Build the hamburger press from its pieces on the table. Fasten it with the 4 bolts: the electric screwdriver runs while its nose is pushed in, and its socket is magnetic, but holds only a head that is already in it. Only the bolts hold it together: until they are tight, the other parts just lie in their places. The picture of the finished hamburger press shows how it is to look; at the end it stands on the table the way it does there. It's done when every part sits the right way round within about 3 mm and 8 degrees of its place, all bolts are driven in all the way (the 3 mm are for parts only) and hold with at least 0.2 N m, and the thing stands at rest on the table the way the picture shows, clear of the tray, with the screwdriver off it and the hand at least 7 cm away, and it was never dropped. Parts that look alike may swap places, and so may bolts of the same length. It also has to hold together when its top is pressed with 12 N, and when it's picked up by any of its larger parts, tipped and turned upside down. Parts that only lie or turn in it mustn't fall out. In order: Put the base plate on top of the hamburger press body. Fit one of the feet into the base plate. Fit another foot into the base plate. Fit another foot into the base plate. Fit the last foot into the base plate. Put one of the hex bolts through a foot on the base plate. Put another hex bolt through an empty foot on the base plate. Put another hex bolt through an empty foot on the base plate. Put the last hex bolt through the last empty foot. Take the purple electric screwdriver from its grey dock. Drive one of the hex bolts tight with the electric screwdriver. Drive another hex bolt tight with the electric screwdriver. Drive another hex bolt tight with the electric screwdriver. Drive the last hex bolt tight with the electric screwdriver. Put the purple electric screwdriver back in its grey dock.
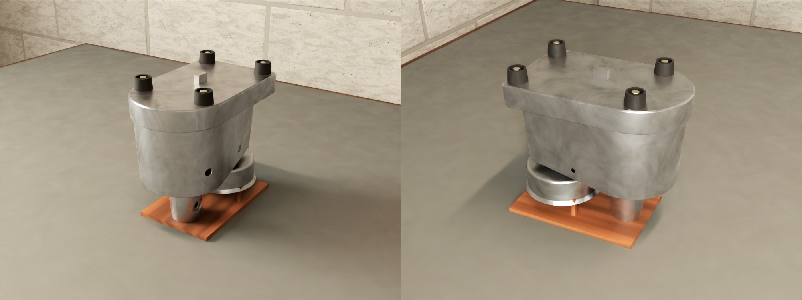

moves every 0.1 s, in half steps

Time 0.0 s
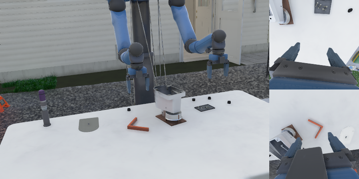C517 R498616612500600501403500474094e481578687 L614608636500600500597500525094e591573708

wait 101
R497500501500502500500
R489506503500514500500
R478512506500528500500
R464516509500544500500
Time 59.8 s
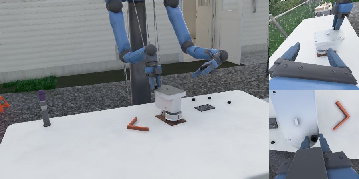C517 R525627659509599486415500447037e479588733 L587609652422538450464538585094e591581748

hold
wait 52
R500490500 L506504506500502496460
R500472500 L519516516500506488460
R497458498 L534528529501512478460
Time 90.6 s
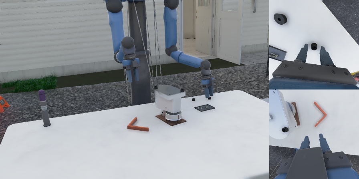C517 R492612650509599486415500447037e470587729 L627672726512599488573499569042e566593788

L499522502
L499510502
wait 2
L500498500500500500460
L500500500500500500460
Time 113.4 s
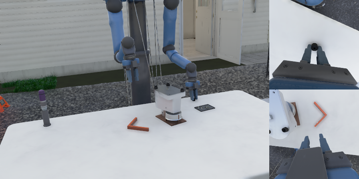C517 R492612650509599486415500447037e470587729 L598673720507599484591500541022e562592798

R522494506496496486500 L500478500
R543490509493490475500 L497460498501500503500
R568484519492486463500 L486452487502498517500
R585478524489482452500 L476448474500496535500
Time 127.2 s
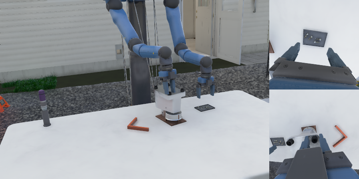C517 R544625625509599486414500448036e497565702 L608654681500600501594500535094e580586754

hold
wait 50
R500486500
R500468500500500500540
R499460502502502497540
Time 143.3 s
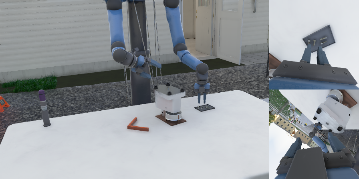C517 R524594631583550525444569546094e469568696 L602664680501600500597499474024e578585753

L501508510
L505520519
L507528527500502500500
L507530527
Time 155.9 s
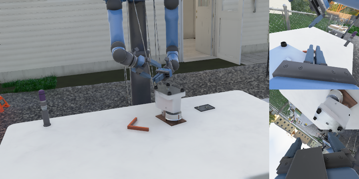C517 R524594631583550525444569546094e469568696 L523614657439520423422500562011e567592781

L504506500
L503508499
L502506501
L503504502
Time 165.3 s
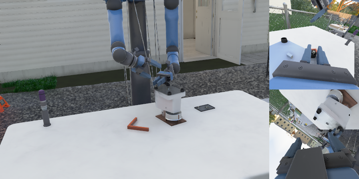C517 R524594631583550525444569546094e469568696 L524619657439520423422500562023e567592780

L500464500
L504462505497506494500
L514468508495514488500
L528478516491528479500
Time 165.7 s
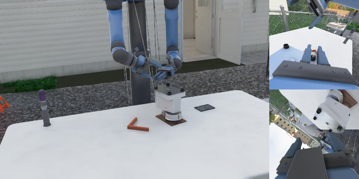C517 R524594631583550525444569546094e469568696 L526612659435523428427507568023e567592780

L540488523487540471500
L548492525485546466500
L552492526483548465500
L556498528483550465500
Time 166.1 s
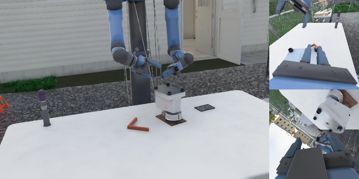C517 R524594631583550525444569546094e469568696 L537610665421534450460532586023e570592773

L557506529484550463500
L558512527484550463500
L561522526483550462500
L560532524483548462500
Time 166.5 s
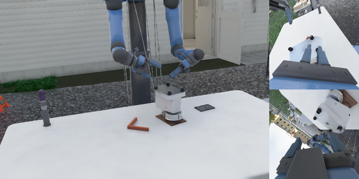C517 R524594631583550525444569546094e469568696 L551614671419553474504549587023e575589762

L557540522484548463500
L558550520485548461500
L559556518484548460500
L558562515483548462500
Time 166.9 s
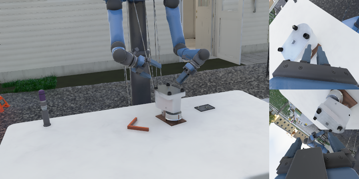C517 R524594631583550525444569546094e469568696 L564626675432573494549551571023e578586754

L556564514484548463500
L556566514484548463500
L558568511483548462500
L558568511484548460500
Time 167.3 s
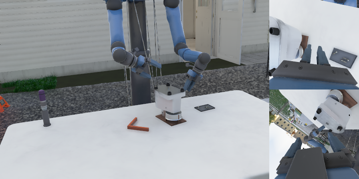C517 R524594631583550525444569546094e469568696 L576639677452588504579541545023e579584750

L559568509485548461500
L558570508484548463500
L557570505484546463500
L553564505485542466500
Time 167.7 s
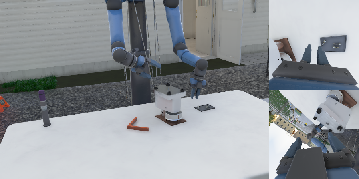C517 R524594631583550525444569546094e469568696 L590657679484599506599515504023e578585751

L544554505485538470500
L530538504490528478500
L520524502493518484500
L509512501495510493500
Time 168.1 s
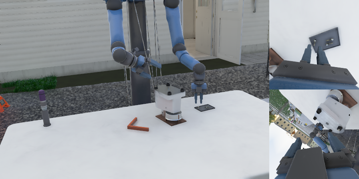C517 R524594631583550525444569546094e469568696 L597664680500600501599500484023e576586754

hold
hold
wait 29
L500500500500500500493
L502508508
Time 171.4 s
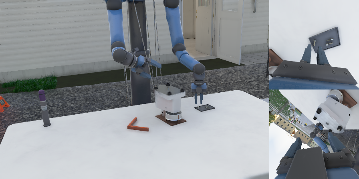C517 R524594631583550525444569546094e469568696 L597665680500600500599500483023e576586754

L503518518
L503526527
L503528530
L503526523
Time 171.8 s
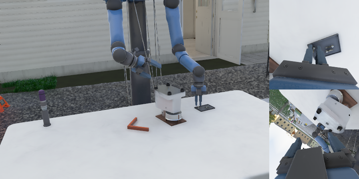C517 R524594631583550525444569546094e469568696 L598670685500600500599500483016e576588758

L501522510
L501518503
L502512501
hold
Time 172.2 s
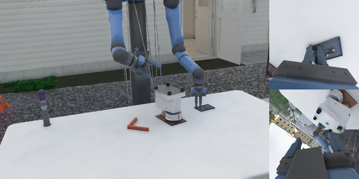C517 R524594631583550525444569546094e469568696 L598674686500600500599500483016e576587757

L500502500
L500502500500500500484
hold
hold
hold
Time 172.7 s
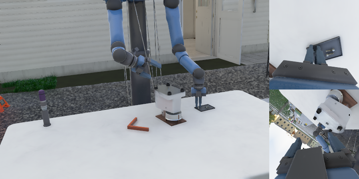C517 R524594631583550525444569546094e469568696 L598674686500600500599500483011e576587757

hold
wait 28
L499494502
L499476502
L498458496501496503500
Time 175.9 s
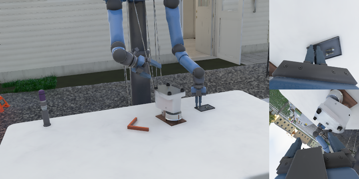C517 R524594631583550525444569546094e469568696 L598671686500600500599500483011e576588759

L489450491503484511500
L481444484507472520500
L472440477511462529500
L464438470514456536500
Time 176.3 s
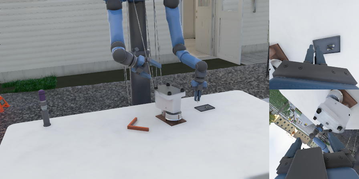C517 R524594631583550525444569546094e469568696 L594659683485599503599514503011e578587755

L463434464513452538500
L462430462513452538500
L459426462513452538500
L459426462511454537500
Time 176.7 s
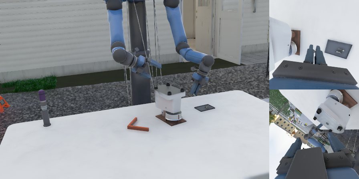C517 R524594631583550525444569546094e469568696 L585644675457590501583539541011e582583748

L460428461511454537500
L460430458513454538500
L459430455513454538500
L458432453513452538500
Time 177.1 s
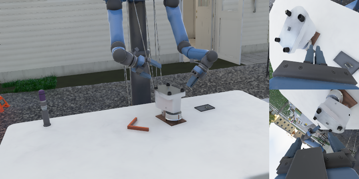C517 R524594631583550525444569546094e469568696 L576628665435575490550553569011e584581745

L458438453513452538500
L456442452513454538500
L455446451513454538500
L451452449513454538500
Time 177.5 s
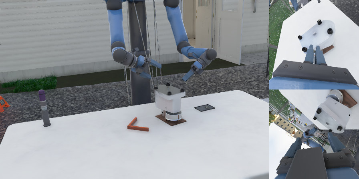C517 R524594631583550525444569546094e469568696 L566614654423556471506552585011e583581745

L448464447515454539500
L448474447515456539500
L448484447515456539500
L449492445516456540500
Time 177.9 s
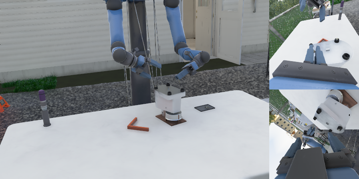C517 R524594631583550525444569546094e469568696 L556608643422540452468540586011e578583748

L449498445516456540500
L450502448516456537500
L455502453515460534500
L466506464513466529500
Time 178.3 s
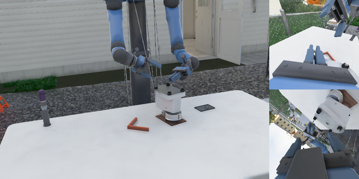C517 R524594631583550525444569546094e469568696 L545607631431524432433514573011e573584749

L476520477510476519500
L487530490504488509500
L495530497
L497524501500498500500
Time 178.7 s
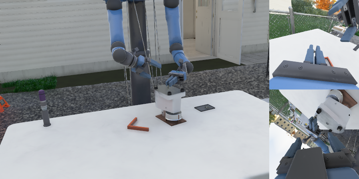C517 R524594631583550525444569546094e469568696 L540612626439520423422500562011e570584749

hold
hold
L502500501
L502500501
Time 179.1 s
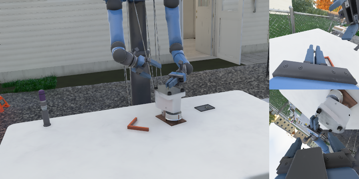C517 R524594631583550525444569546094e469568696 L540614626439520423421500562011e570584749

hold
hold
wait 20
L500504500
L503508499
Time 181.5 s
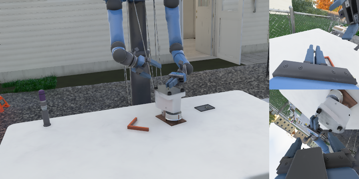C517 R524594631583550525444569546094e469568696 L540614626439520423422501562011e570584749

L505508499
L503506499
L501504498
L500504500
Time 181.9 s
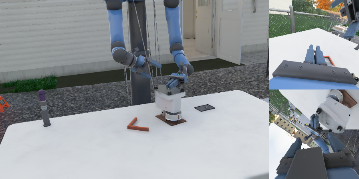C517 R524594631583550525444569546094e469568696 L541616626439520423421500562011e571584748

L502504501
hold
L502504501
L502506501
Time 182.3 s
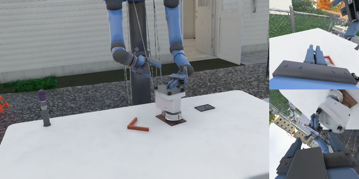C517 R524594631583550525444569546094e469568696 L541617626439520423422501562011e571584747

hold
hold
hold
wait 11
L500500500
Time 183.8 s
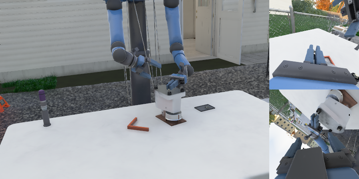C517 R524594631583550525444569546094e469568696 L541617626439519423422500562011e571584747

L500498500
L503496499
L503498499
L500500500
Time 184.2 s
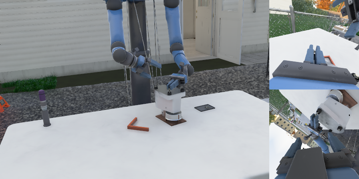C517 R524594631583550525444569546094e469568696 L542616626439520423421500562011e571584747

L500504500
L500506500
L500508500
hold
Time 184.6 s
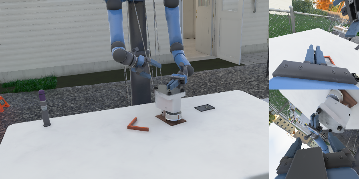C517 R524594631583550525444569546094e469568696 L541617626439520423422501562011e571583747

hold
hold
hold
hold
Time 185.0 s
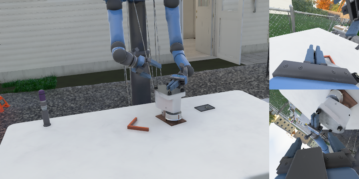C517 R524594631583550525444569546094e469568696 L542618626439520423421500562011e571584747

hold
hold
hold
hold
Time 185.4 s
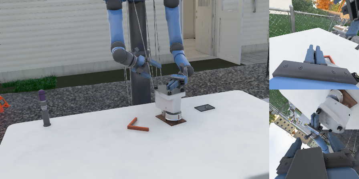C517 R524594631583550525444569546094e469568696 L542618626439520423421501562011e571584747

hold
hold
hold
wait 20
L500502500
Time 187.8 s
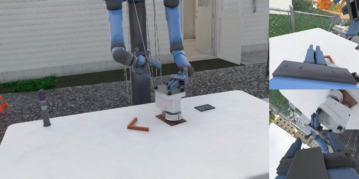C517 R524594631583550525444569546094e469568696 L542618626439520423421501562011e571584747

L500504500
L502504501
L502506501
L500508500
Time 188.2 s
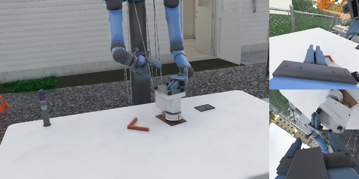C517 R524594631583550525444569546094e469568696 L542619626439520423421501562011e571583746

L500506500
L500502500
hold
hold
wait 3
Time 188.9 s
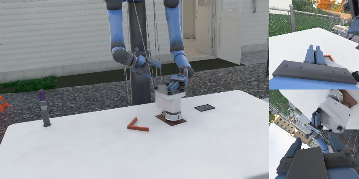C517 R524594631583550525444569546094e469568696 L542620626439520423421501562011e571583746

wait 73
L499500502500500500514
L499500502500500500512
hold
hold
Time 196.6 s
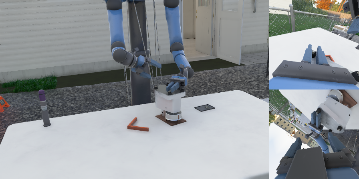C517 R524594631583550525444569546094e469568696 L542620626439520423421500562019e571583746

hold
hold
L500494500
L500478500
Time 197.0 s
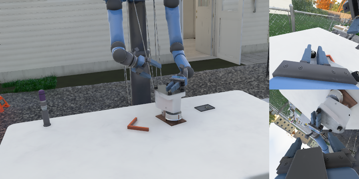C517 R524594631583550525444569546094e469568696 L542620626439520423421501562023e571583746

L503462502501502498500
L509460508502504497500
L524468519505506491500
L547486534513512482500
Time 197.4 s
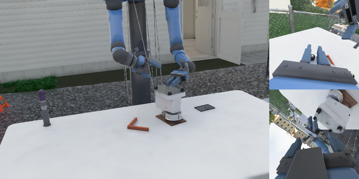C517 R524594631583550525444569546094e469568696 L543613627438523425423501564023e572585749

L569502549520516474500
L580510558522516471500
L581512559523516469500
L580520561522518466500
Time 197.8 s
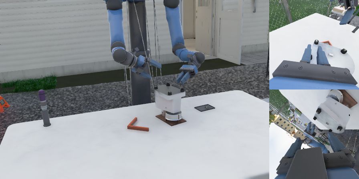C517 R524594631583550525444569546094e469568696 L558613638437545436431506572023e576586753

L580532561522518466500
L576544560522516466500
L572554558522516466500
L570564555523516465500
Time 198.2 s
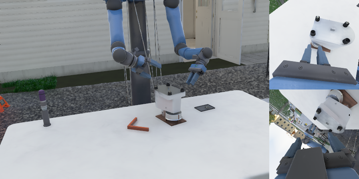C517 R524594631583550525444569546094e469568696 L578623653447572455444510582023e580585753

L567570553521514464500
L565572552520514465500
L563574551522514466500
L561572550522514466500
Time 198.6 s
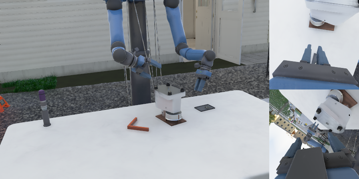C517 R524594631583550525444569546094e469568696 L592639664465590473456509589023e582585753

L561572550522514466500
L561574547521514468500
L557570545520514470500
L550562541517512471500
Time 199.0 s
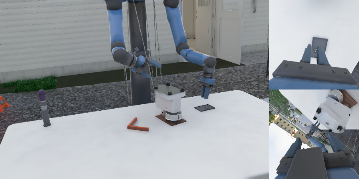C517 R524594631583550525444569546094e469568696 L606655675486599491467504594023e583585752

L541550533514510476500
L528534523510506483500
L518518513506504490500
L509508505503502495500
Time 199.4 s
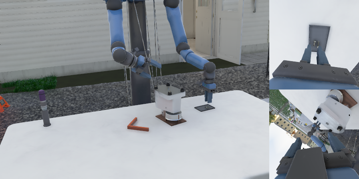C517 R524594631583550525444569546094e469568696 L612664680499600500473500596023e583584751

hold
hold
hold
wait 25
L499500502500500500492
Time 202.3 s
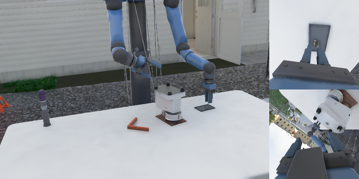C517 R524594631583550525444569546094e469568696 L613664681500600500473500596023e583584751

L491506499
L480514495
L470522492500502500500
L466526492
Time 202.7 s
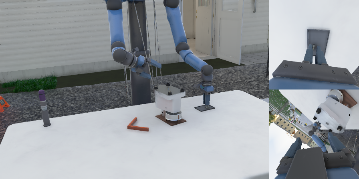C517 R524594631583550525444569546094e469568696 L608668679500600501473499596015e582584750

L472526493
L481524496
L491520499
L498514499
